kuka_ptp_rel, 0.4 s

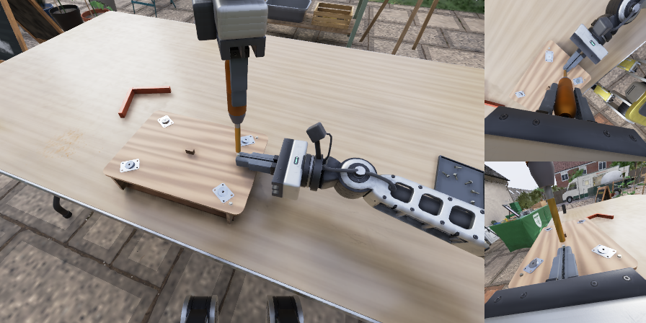R joints 28 47 -59 115 -62 16 -72, 393 -1 86, 31 94 -13, 95 -31 0, 2. L joints 112 16 -91 94 -68 93 -2, 397 8 248, 0 0 -100, -99 -17 0, 30. Torso joints 329. Base. Head 0 52. Camera 115 0 435, 62 0 -79, 0 -100 0

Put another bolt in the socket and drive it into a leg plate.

R: GRIP(0.3)
L: PTP_REL {A1 -0.85, A2 0.15, A3 -0.55, A4 0.91, A5 -0.86, A6 -0.96, A7 0.47}
L: GRIP(0.4)
